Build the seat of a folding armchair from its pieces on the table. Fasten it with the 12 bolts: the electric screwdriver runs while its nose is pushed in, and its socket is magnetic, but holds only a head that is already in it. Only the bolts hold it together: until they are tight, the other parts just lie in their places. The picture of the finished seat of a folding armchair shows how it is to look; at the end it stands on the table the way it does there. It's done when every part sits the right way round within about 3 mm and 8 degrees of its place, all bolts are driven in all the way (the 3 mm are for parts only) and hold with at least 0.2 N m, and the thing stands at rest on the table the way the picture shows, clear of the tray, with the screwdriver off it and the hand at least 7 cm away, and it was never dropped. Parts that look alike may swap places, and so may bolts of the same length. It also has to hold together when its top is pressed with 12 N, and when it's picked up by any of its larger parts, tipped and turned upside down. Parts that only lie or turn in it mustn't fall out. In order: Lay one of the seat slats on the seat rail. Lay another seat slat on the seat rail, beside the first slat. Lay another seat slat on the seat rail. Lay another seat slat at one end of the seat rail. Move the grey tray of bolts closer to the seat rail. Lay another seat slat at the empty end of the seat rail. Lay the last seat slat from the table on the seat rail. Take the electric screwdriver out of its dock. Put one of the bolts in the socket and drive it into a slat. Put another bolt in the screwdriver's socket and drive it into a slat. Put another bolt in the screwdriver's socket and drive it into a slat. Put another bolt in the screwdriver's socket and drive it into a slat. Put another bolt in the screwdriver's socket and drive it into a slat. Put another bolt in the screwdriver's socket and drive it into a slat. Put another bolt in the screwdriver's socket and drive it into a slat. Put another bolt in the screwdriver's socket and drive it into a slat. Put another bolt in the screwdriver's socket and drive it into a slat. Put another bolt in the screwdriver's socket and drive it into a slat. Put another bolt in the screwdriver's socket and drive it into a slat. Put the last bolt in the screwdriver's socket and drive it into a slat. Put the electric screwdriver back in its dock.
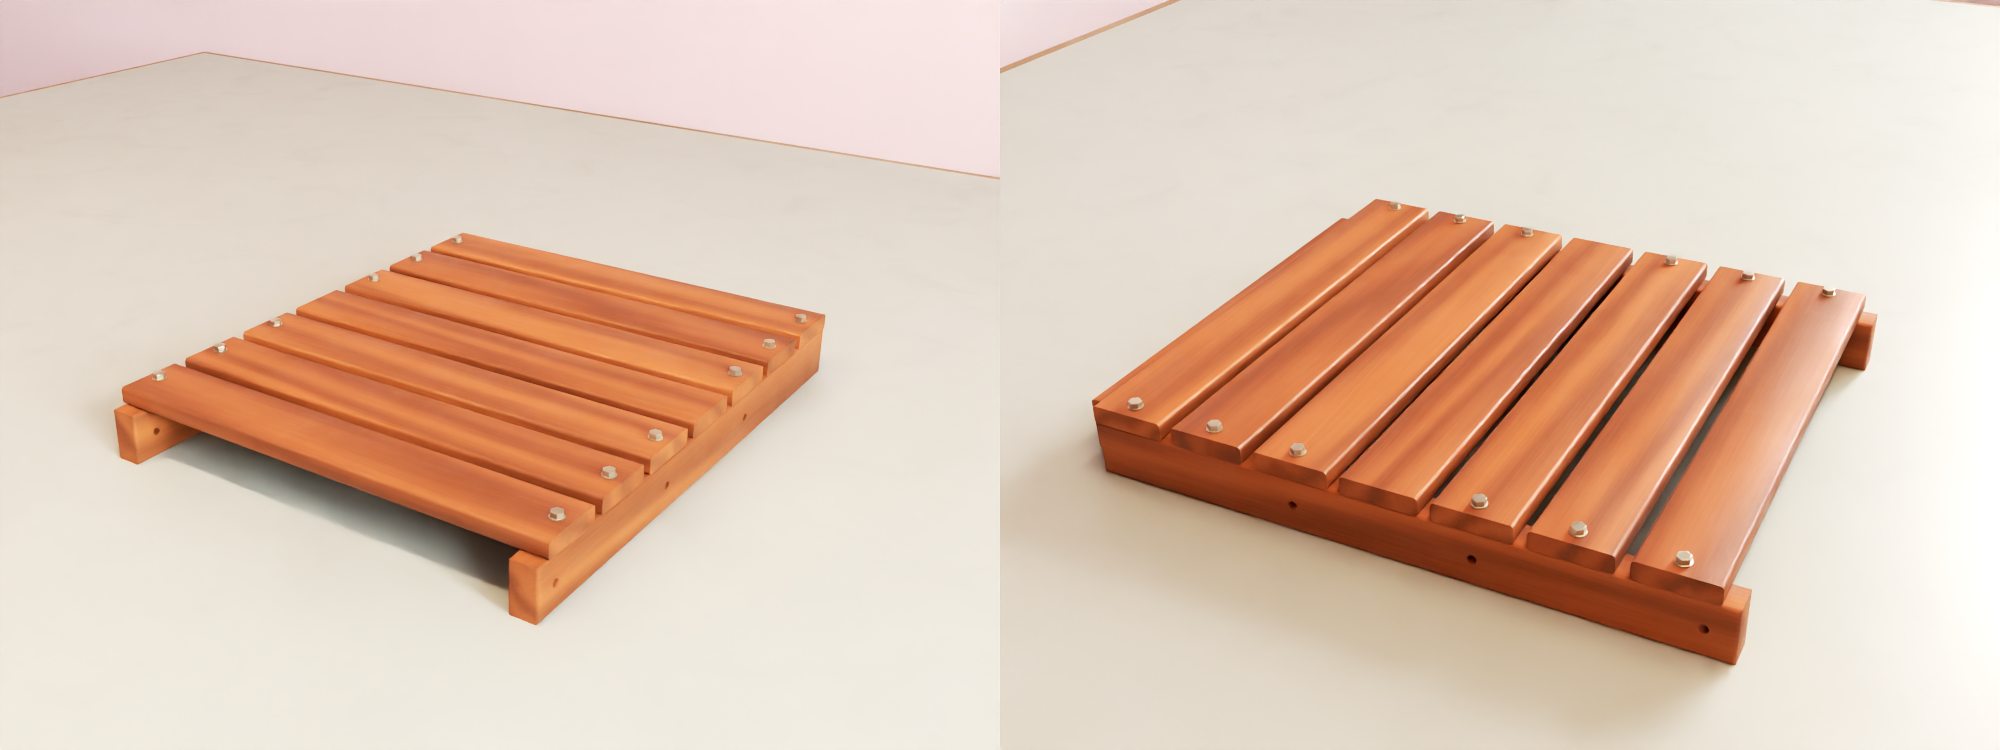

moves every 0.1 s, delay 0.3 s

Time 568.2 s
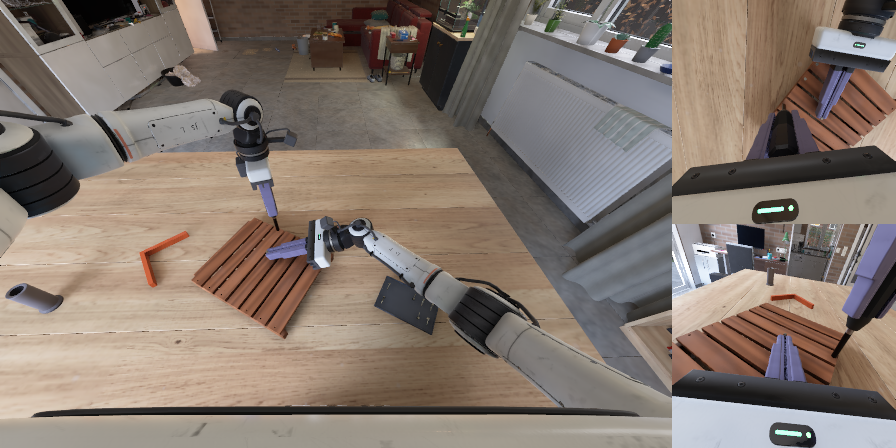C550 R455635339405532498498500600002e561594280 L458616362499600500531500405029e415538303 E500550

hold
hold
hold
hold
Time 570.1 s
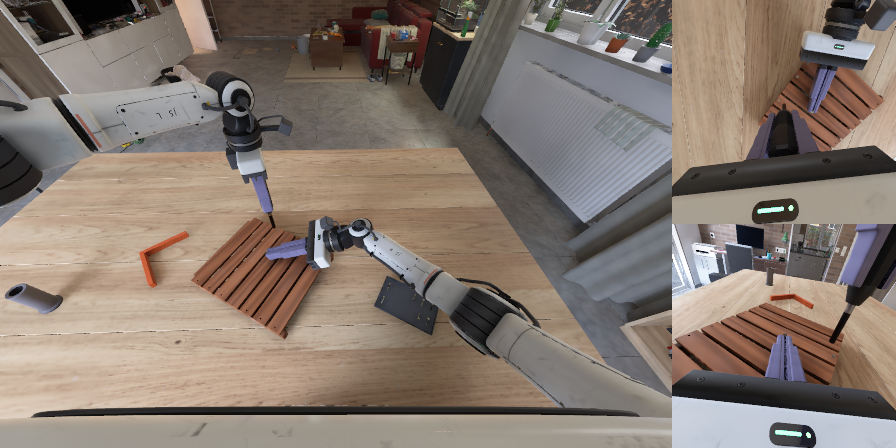C550 R455635339405532499498500600002e562595280 L457606356499600501531501405029e408533299 E500550

R501485499499500514500 L498501475
R501491500500500510500 L499506487
R500496500500500505500 L500505495
R500500500
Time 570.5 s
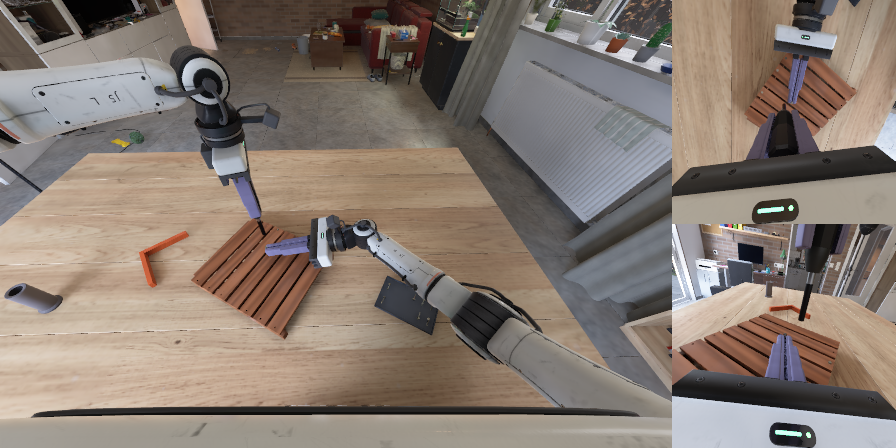C550 R456629339402521499499500600002e562596278 L456596341499600501531501405029e398527293 E500550

hold
hold
R500500500 L500499500
hold
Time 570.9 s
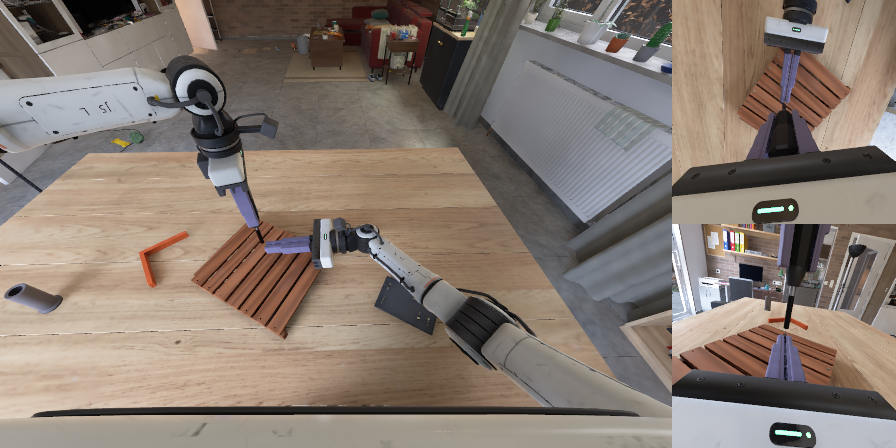C550 R456627338401511498499500600002e560597276 L455598337499600500531500405029e396528292 E500550

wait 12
L501500500
L504501500
L505502500
L503502500
R500499500 L501502500
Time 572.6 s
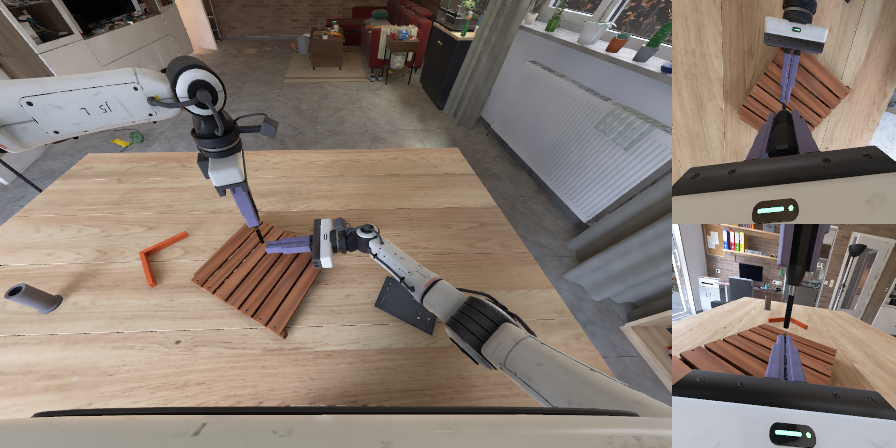C550 R456627339401511499499500600002e560597276 L455598337499600500531500405029e396528292 E500550

L500501500
L500501500
L500501500
L500501500
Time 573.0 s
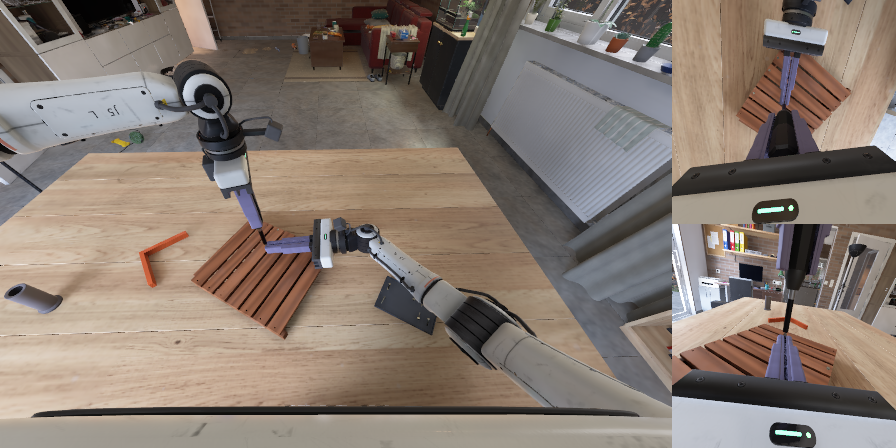C550 R456627339401511499499500600002e560597276 L457599337499600500531500405029e397528292 E500550

L499501500
L499501500
L500501500
L500502500500491500500
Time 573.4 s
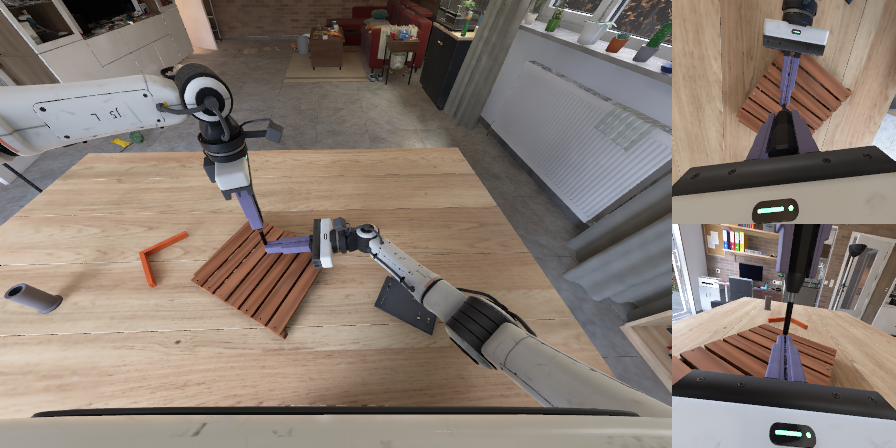C550 R456627339401512499499500600002e560597276 L457600337500600500531500405029e397528292 E500550

L500502500500473500500
L499502500500460500500e501496500
L499502500500456501500
L499501501500455501500
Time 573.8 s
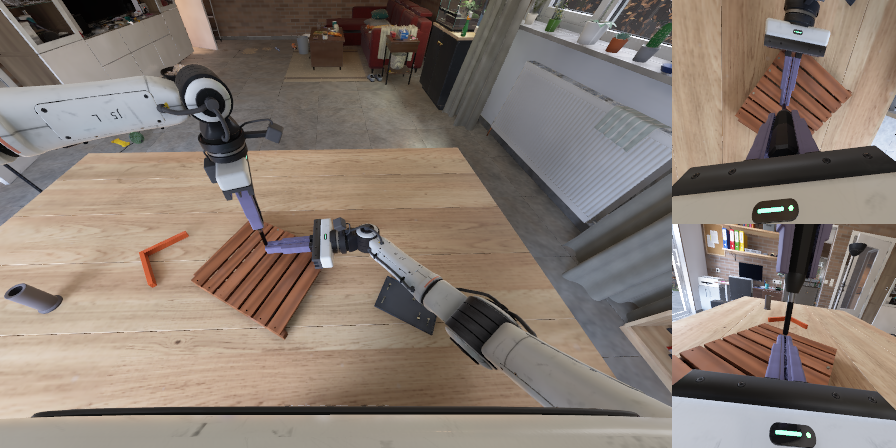C550 R456627339401512499499500600002e560597276 L457600338500600500536500407029e397529292 E500550

L499501501500455500500
L499502500500455500500
L500502500500455501500
L500502500500455501500
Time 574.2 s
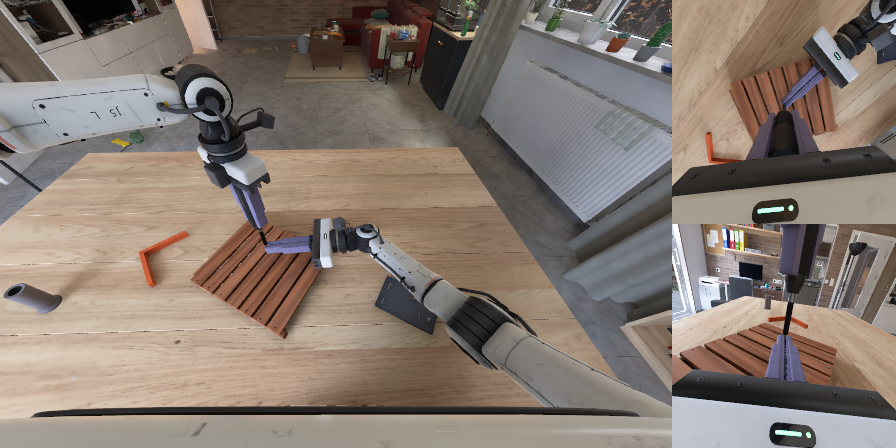C550 R456627339401512499499500600001e560597276 L457600338500600499585500448029e397527292 E500550

L499501500501455500500e500495499
L499501499501456500500
L499501499500457500500
L500501500500468500500
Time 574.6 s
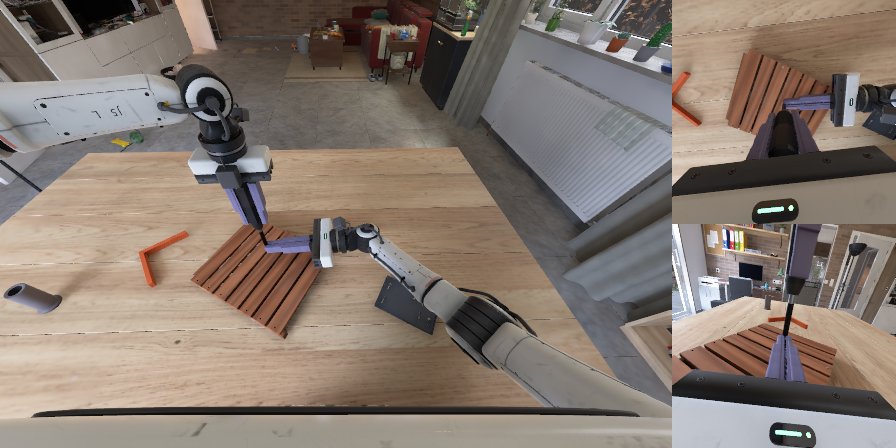C550 R456627339401512499499500600001e560597276 L456600338500600498599500515029e397527293 E500550

L500501500500488501500
L500501500500502501500
L500501500500506500500
L500501500500507500500
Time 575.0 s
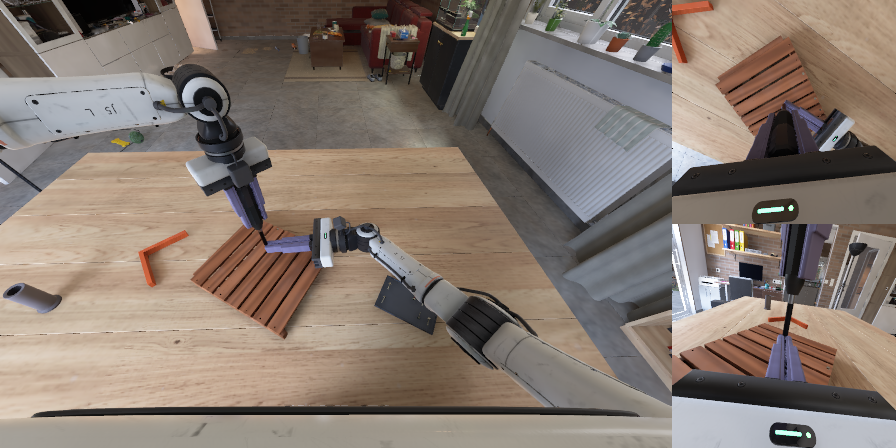C550 R456626339401512499499500600001e560597276 L456600338501600499573500569029e397525292 E500550

L500501500500508500500
L500501500501508500500
L500501500501507500500
L500501500500506500500
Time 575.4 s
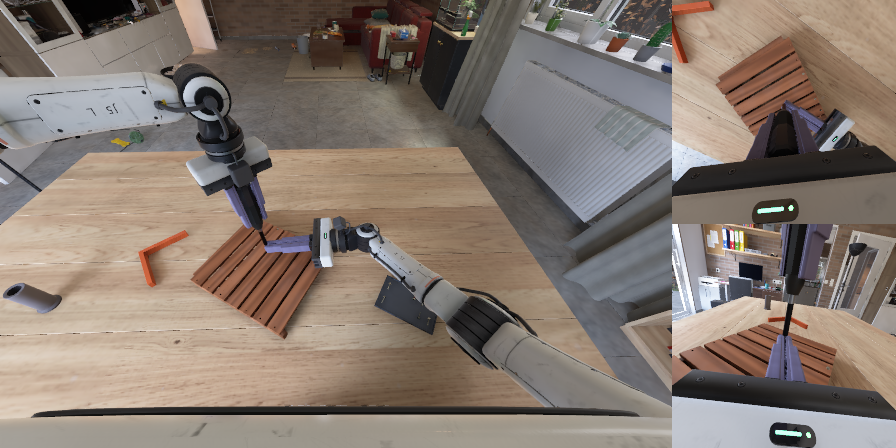C550 R456626339401512499499500600001e560597276 L456600338500600498576501565029e397525292 E500550

hold
hold
hold
hold
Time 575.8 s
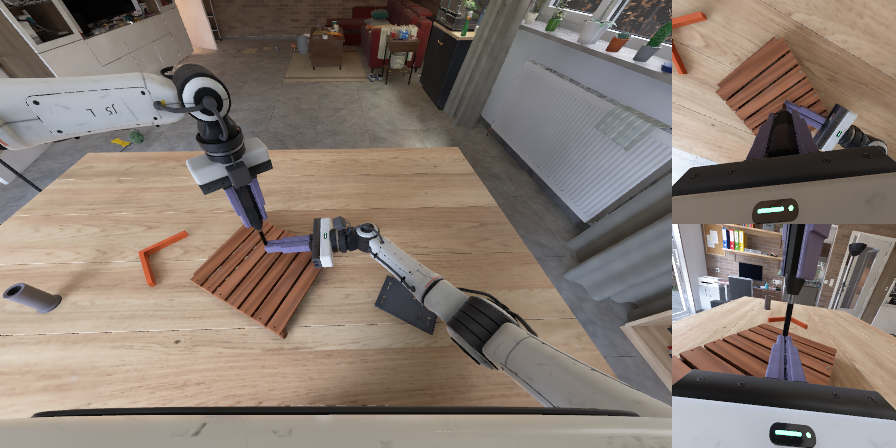C550 R456626339401512499499500600002e560597276 L456600338501600499582500557029e397526292 E500550

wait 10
R500499499500500501514
R500499499500500501508
hold
R500499500
hold
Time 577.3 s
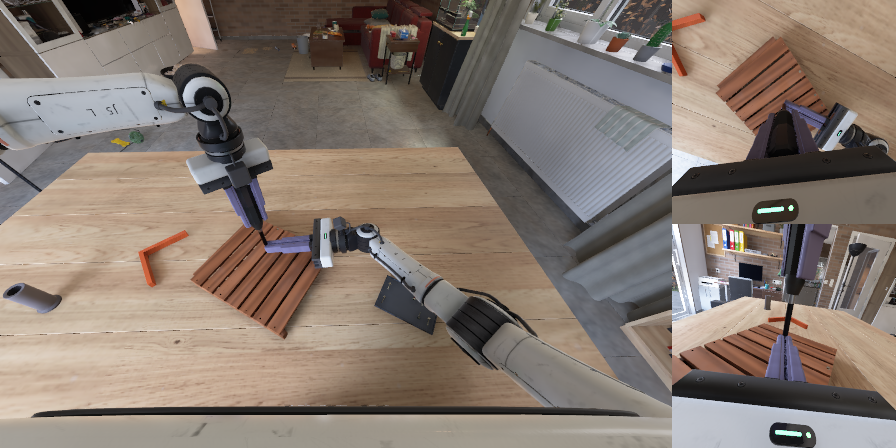C550 R456626339401512499499500600002e560597276 L456600338500600498583501556029e397526292 E500550

hold
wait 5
R504499500
R511498500
R518494499
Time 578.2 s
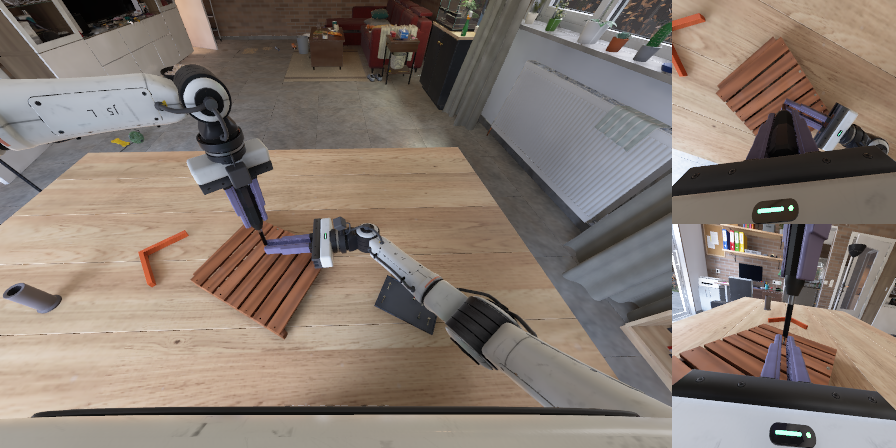C550 R456626339401511499499500600009e560597276 L456600338500600499583501556029e397526292 E500550

R525490498
R530481496 L499499505
R532470492501499499500 L497499511
R533472484506494495500 L495500520
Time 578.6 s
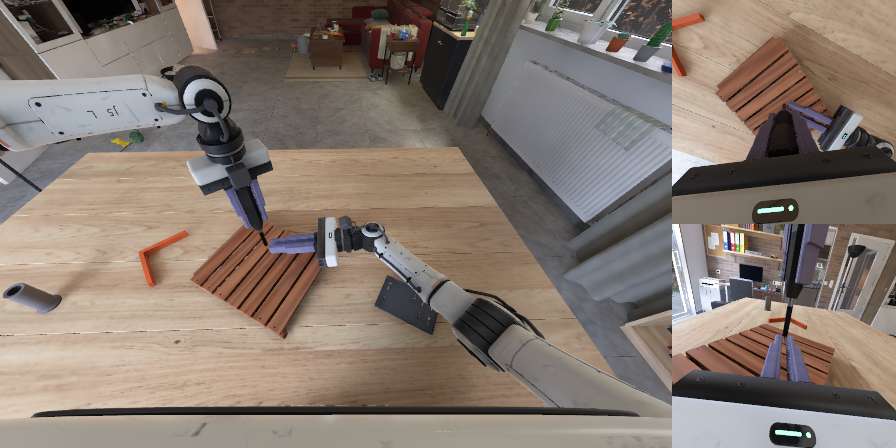C550 R460625338401511499499500600009e564598275 L456601338500600499583500556029e397526292 E500550

R536482476513486489500 L492500529
R539496472519480483500 L489501537
R542508470523476478500 L488501541
R547514473523476475500 L490504539
